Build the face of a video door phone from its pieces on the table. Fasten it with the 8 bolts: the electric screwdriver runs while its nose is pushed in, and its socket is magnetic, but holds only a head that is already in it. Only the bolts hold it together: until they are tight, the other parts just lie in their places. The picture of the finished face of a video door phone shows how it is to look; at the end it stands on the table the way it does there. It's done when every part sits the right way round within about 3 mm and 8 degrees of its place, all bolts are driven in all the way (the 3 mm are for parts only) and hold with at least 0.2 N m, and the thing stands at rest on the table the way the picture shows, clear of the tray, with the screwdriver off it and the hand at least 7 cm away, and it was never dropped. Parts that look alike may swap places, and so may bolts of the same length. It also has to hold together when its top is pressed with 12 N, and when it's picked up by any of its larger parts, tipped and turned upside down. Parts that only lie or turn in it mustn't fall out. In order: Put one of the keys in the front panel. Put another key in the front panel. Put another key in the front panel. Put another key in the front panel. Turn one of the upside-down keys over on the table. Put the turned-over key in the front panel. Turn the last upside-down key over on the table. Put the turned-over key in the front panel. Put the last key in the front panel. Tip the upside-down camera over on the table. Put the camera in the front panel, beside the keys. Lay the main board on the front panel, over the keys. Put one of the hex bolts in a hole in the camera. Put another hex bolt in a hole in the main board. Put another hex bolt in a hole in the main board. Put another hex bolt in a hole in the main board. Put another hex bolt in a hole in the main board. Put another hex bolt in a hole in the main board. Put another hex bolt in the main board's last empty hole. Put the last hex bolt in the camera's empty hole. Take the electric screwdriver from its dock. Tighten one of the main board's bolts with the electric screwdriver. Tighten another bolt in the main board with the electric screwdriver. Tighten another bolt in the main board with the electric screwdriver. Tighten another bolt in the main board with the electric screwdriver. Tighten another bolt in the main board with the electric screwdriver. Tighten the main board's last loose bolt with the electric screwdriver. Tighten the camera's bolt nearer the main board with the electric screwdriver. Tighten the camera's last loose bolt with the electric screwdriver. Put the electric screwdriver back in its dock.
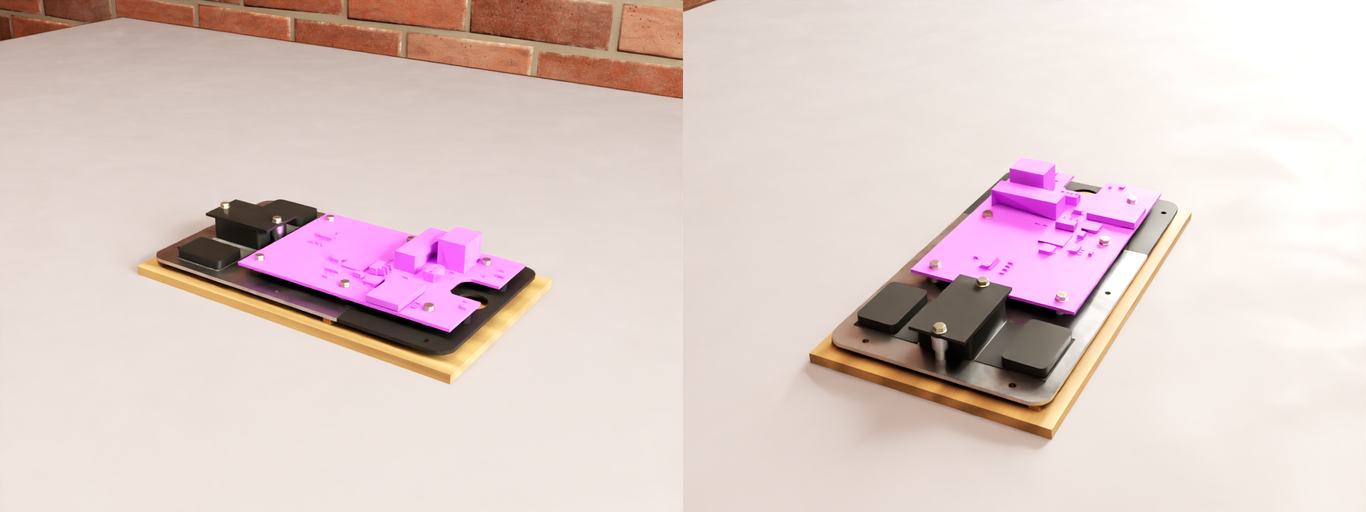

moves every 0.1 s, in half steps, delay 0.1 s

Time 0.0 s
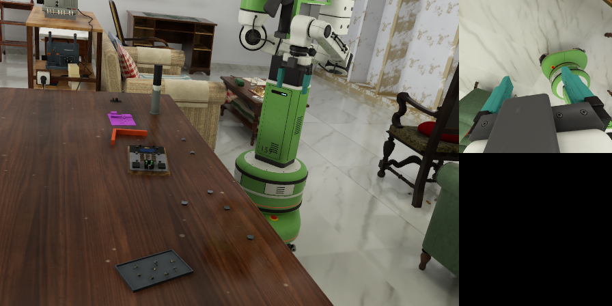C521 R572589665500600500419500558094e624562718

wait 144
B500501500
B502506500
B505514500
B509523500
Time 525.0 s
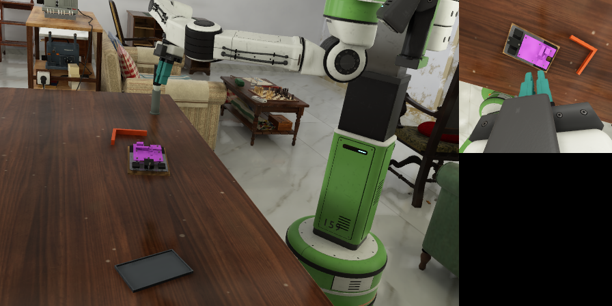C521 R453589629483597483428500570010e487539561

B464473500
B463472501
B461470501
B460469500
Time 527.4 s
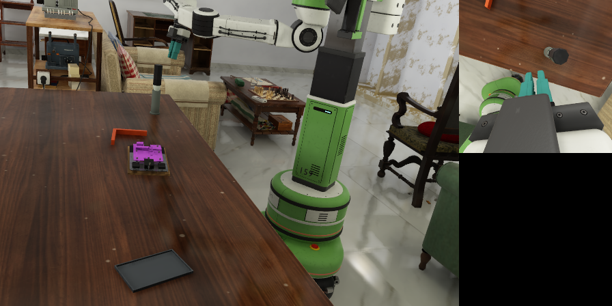C521 R449589752483597483428500569010e484539683

B486489500
B489492500
B492494500
B496496500
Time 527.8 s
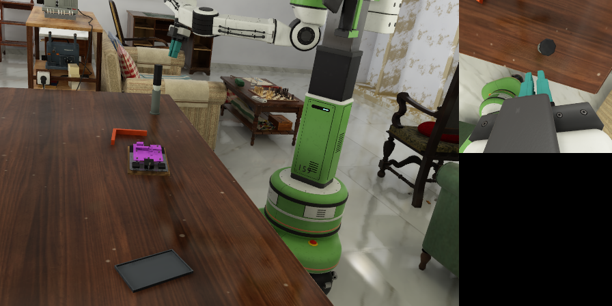C521 R449589760483597483428500569010e483539691

hold
hold
hold
hold
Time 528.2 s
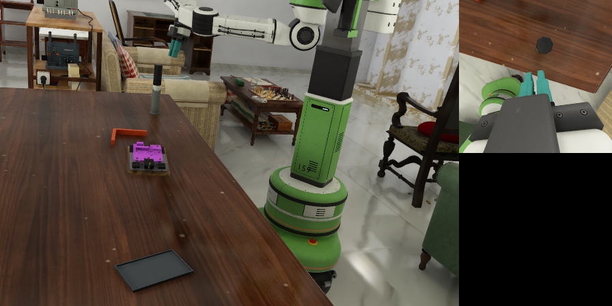C521 R449589761483597483428500569010e483539693

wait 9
R500500500500500500540
R495500498502500499540
R487502495505500496540
R475504491509500490540
R461506490514500486540
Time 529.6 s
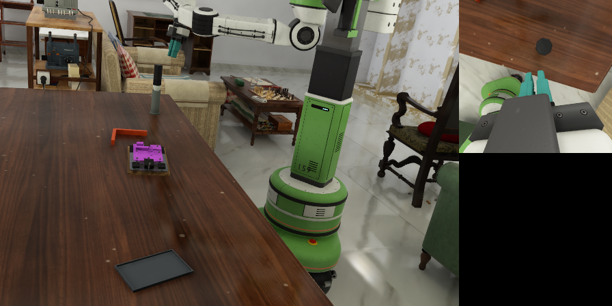C521 R448589760484598484428499569012e483540692

R453508487515500485539
R453510485517500484500
R460510486514500488500
R470508491510500492500
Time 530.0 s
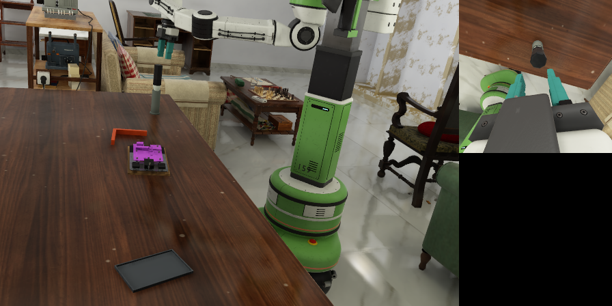C521 R439591758495600495428500569048e483542691

R485504495507500495500
hold
hold
hold
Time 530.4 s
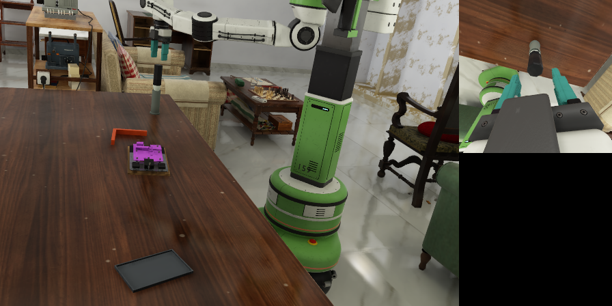C521 R435592756500600501428500569060e483544691

hold
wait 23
R498502501500504500500
R498504501500508500500
R500506500500516500500
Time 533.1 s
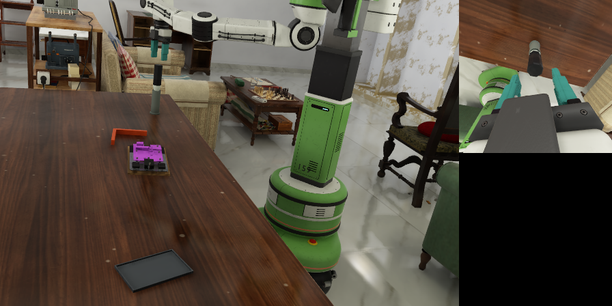C521 R435592756500600501428499570060e483544691

R502508499500522500500
R502512499500526500500
R502516499500530500500
R501522497500530500500
